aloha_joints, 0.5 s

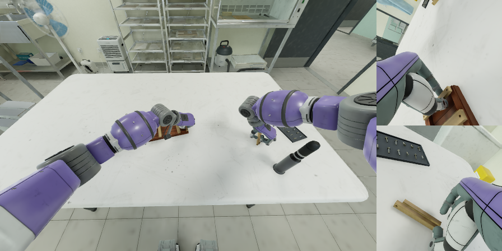R joints 105 36 -117 69 74 -91 154, 507 -355 782, -2 -3 -100, -41 -91 4, 14, tips 17 26 106, 17 67 108, 6 43 74, -10 41 66. L joints 72 23 -63 79 51 -44 -38, 592 12 786, 40 9 -91, -24 97 -2, 0, tips 15 -37 124, 16 -57 125, 7 -45 64, -10 -42 57. Torso joints 431. Base. Head 0 50. Camera 163 0 1309, 64 0 -77, 0 -100 0
[1.256, 0.407, -1.095, 1.379, 0.893, -0.761, -0.661, 0.00, 0.015, -0.037, 0.124, 0.016, -0.057, 0.125, 0.007, -0.045, 0.064, -0.010, -0.042, 0.057, 1.837, 0.636, -2.033, 1.208, 1.296, -1.588, 2.682, 0.14, 0.017, 0.026, 0.106, 0.017, 0.067, 0.108, 0.006, 0.043, 0.074, -0.010, 0.041, 0.066, 0.431, 0.000, 0.000, 0.000, 0.000, 0.873]

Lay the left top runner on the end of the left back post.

[1.255, 0.407, -1.094, 1.381, 0.887, -0.758, -0.659, 0.00, 0.016, -0.046, 0.122, 0.017, -0.050, 0.123, 0.007, -0.044, 0.064, -0.010, -0.042, 0.057, 1.831, 0.633, -2.031, 1.200, 1.296, -1.584, 2.684, 0.14, 0.017, 0.026, 0.107, 0.017, 0.067, 0.108, 0.006, 0.043, 0.074, -0.010, 0.041, 0.066, 0.431, 0.000, 0.000, 0.000, 0.000, 0.872]
